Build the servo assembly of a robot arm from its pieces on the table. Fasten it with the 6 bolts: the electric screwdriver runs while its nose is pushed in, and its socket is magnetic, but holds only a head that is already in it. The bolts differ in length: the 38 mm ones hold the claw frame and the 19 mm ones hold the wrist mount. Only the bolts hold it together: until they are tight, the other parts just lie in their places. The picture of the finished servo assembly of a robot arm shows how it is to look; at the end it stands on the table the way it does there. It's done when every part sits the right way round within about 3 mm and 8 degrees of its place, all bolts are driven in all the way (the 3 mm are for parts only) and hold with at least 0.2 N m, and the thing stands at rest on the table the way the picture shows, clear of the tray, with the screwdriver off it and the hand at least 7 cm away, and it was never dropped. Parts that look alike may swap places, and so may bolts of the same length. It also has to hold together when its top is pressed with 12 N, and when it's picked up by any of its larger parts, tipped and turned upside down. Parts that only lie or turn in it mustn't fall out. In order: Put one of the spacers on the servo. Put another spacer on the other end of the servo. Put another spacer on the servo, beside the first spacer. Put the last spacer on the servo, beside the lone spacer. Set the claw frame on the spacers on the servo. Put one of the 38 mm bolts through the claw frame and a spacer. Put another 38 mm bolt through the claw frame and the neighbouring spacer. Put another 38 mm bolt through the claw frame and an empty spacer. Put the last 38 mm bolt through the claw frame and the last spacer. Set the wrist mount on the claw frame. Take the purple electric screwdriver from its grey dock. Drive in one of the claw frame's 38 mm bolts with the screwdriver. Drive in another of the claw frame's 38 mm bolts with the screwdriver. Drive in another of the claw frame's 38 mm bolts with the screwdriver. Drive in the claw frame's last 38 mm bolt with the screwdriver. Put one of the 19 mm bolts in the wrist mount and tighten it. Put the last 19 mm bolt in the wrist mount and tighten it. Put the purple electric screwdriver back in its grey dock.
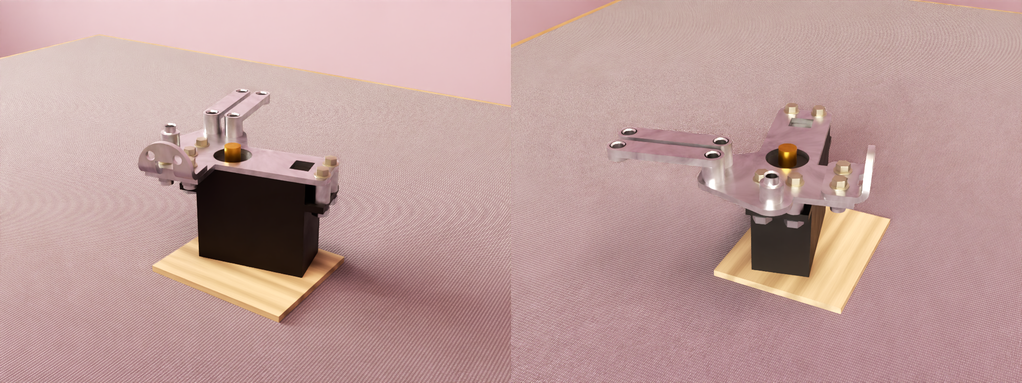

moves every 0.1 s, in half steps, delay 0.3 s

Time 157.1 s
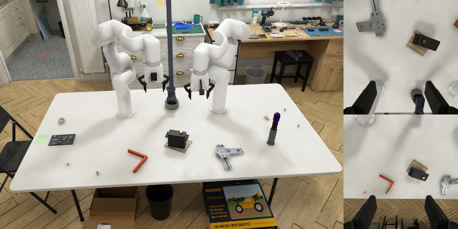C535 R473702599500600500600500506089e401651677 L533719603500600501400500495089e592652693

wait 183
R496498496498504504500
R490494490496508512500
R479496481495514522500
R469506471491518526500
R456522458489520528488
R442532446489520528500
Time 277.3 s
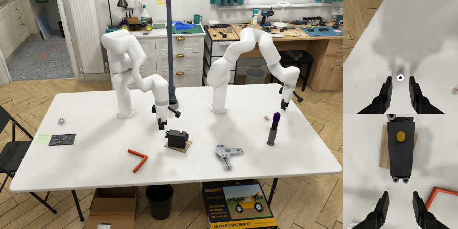C535 R482757591500600500475500403047e420651666 L692785675499600501429500429035e609660663

hold
L502500500500500500471
hold
hold
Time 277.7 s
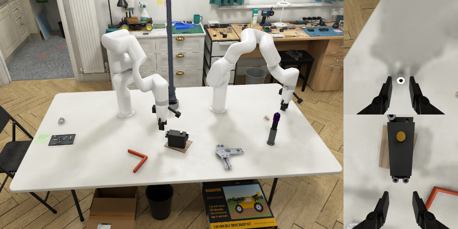C535 R482757591500600500475500403047e420651666 L692786675499600500429500430035e610661663

hold
hold
hold
hold
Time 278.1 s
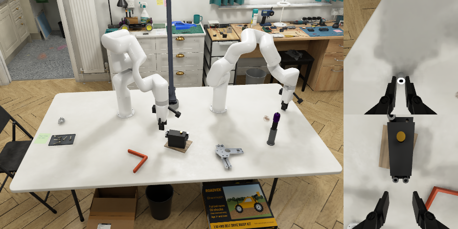C535 R482757591500600500475500403047e420651666 L692786675499600500429500430014e610661662

hold
hold
hold
hold
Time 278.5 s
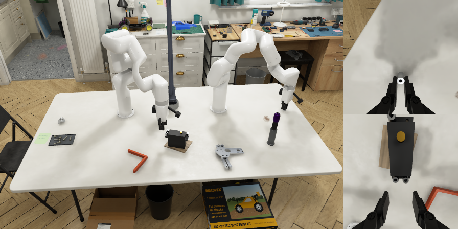C535 R482757591500600500475500403047e420651666 L692786675499600500429500430014e610661662

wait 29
R500500500500504500500 L498494498
R498494498500514498500 L498476498
R498490498500526498500 L496458494500506500500
R496488498500534496500 L487456484500520500500
R496490500502536496504 L475466473500532500500
R494488498502538496500 L467474461500538500500
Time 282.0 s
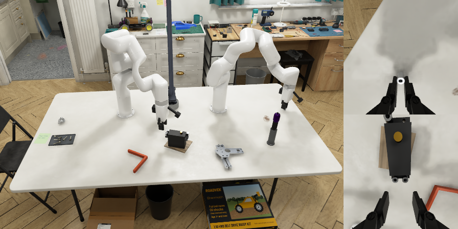C535 R481756591501600500462500407047e419651667 L691780674500600500427500432014e607659664

R492490498502538496500 L460478453500538500500
R492490496502538496500 L452482442500538502500
R490492494504538496504 L446482438500538502500
R490488494502540496500 L437480428500540500500
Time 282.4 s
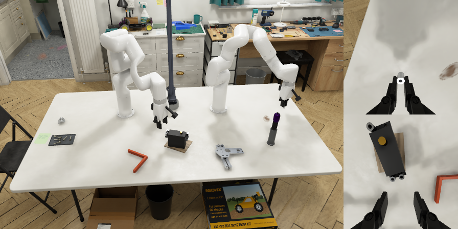C535 R480753590504600500441502420051e417651668 L685775667500600500412500452014e598654671

R488488494502540496503 L433480422500538500500
R488488496504538496500 L427480419500536500500
R484490497506538496504 L425480423500534502500
R486490497504538496500 L427482427500532502500
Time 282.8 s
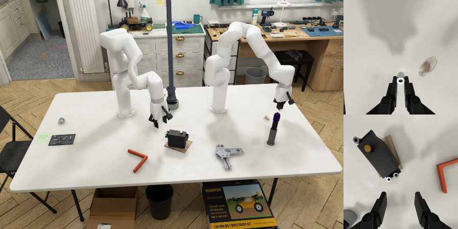C535 R477751589507600500420505440060e415651670 L672771652500600500402500479014e589651682

R486490495504538498503 L425484429500532502500
R484492497506538498500 L423488429500530500500
R484490495504538496504 L423486429498528500500
R486490495504538496500 L419486431500530502500
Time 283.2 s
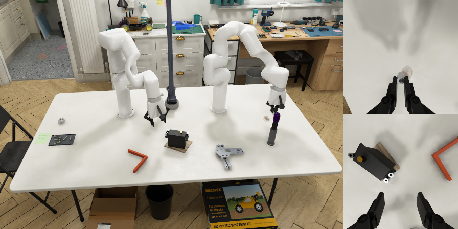C535 R474749589509600501407509466068e413650672 L655767636500600501400500503014e583651690

R488492496506538496503 L416486433500530502500
R486492495506538496500 L414486433500528500500
R484492493506538498503 L418484435498528500500
R484492493506538498500 L414488437500528502500
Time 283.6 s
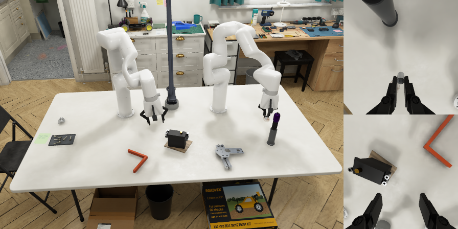C535 R471747588513599501401513494076e411650674 L638764621500600501403500525014e581651694

R486492495506538496500 L412492443500528502500
R484494497508538496500 L412494445500528500500
R484494497508538496500 L410490445498528500500
R486494497508538496500 L408488449500528502500
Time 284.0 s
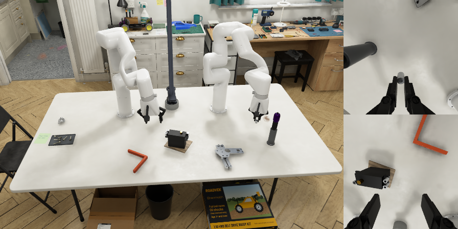C535 R467746587516599501404515523079e410650675 L619762608500600501410500544014e580651693

R486494495508536498505 L410486453500528502500
R486496495508536498500 L408486457500530502500
R486496495508538496500 L403488461500530500500
R486498495508538496500 L401490466500530500500
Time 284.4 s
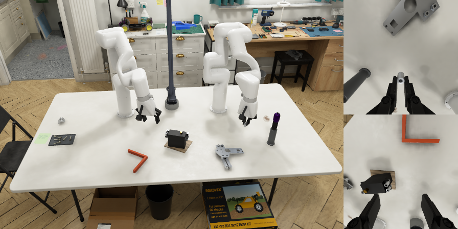C535 R464744586519598503415515550079e409651676 L600759597500600501422500562014e580651690

R490500496508536498497 L401494472500530500500
R490500496510538498500 L399492474500530502500
R490500496510538496500 L397490476498532502500
R488500494510538496507e494500498 L395496478500534500500
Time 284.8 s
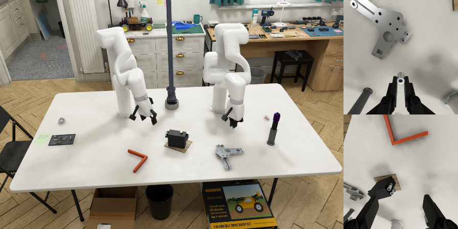C535 R461744585522598502433513573084e409651677 L579757590501600501438500578014e579650686

R490502496510536498500 L395500480500534500500
R492502496510536498500 L391500482500536502500
R494502498510536498500 L397500484500536502500
R492504498510538496500 L397500484500538500500
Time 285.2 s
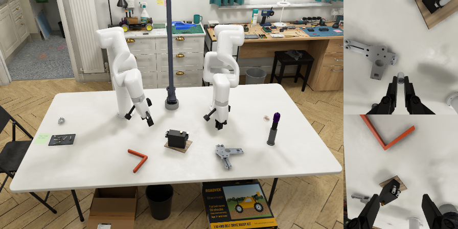C535 R459744585525597503459508591081e408651677 L553756584501600501462500592014e577651679

R494506500510536496500 L405502485498538500500
R496508498510532498500 L417502487498538500500
R500506498508524498500 L432504488500538500500
L440506490500540502500
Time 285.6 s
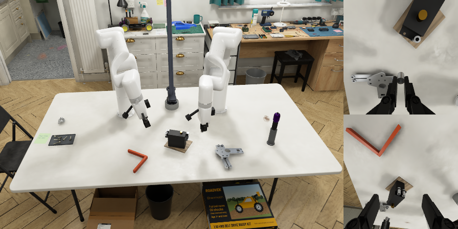C535 R458745585528596503483502599081e409651678 L534756582501600500486500599014e573652671

R498502500500504500500 L452510492500538502500
L464514491500532500500
R500500500 L472516495500526500500
L486510499
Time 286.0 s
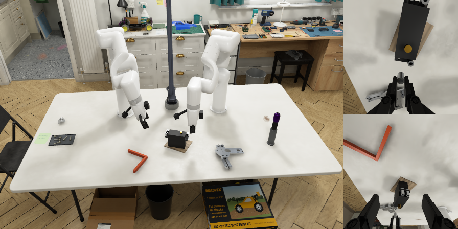C535 R458746585529596503494499600081e409651677 L521758579500600500517499598014e569653665

hold
hold
L502500500500500500500
hold
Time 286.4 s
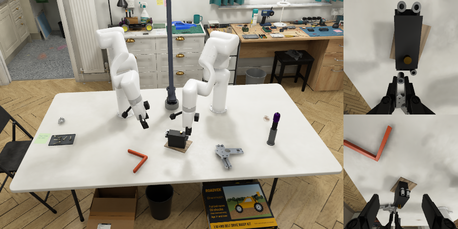C535 R458746584529596503494499600081e409651678 L518759579500600500526500597014e568654662

L500500500
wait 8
L500502500
L500506500
L498510500
L500510500498500500500
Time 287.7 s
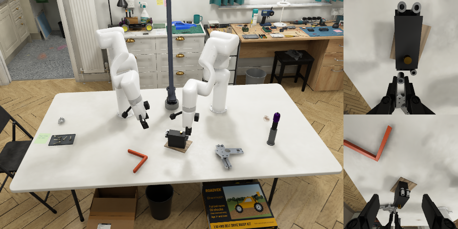C535 R458746584529596503494499600081e409651677 L518760579500600500526500597014e568654662

L500510502
L500512502
L498512500
L500514500
